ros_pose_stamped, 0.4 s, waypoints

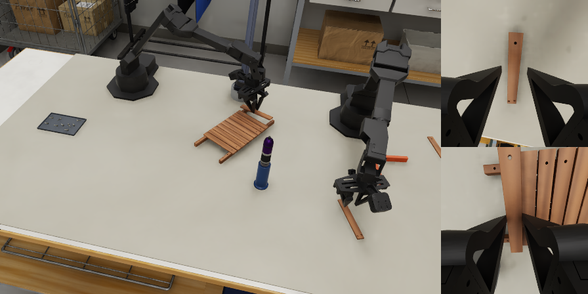R 150 69 52, 5 10 -99, 86 -50 -1, 20. L 526 418 43, 0 -1 -100, -37 93 -1, 36. Camera 1261 138 887, -72 -12 -69, -21 98 4
right_pose: {position: {x: 0.1504, y: 0.0689, z: 0.0524}, orientation: {x: -0.865, y: -0.498, z: -0.047, w: 0.031}}
right_gripper: {position: 0.0195}
left_pose: {position: {x: 0.5257, y: 0.4184, z: 0.0428}, orientation: {x: -0.187, y: 0.982, z: -0.004, w: 0.001}}
left_gripper: {position: 0.0355}

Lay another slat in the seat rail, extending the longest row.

right_pose: {position: {x: 0.1505, y: 0.0686, z: 0.0485}, orientation: {x: -0.865, y: -0.498, z: -0.047, w: 0.031}}
right_gripper: {position: 0.0151}
left_pose: {position: {x: 0.5252, y: 0.4186, z: 0.0420}, orientation: {x: -0.187, y: 0.982, z: -0.004, w: 0.001}}
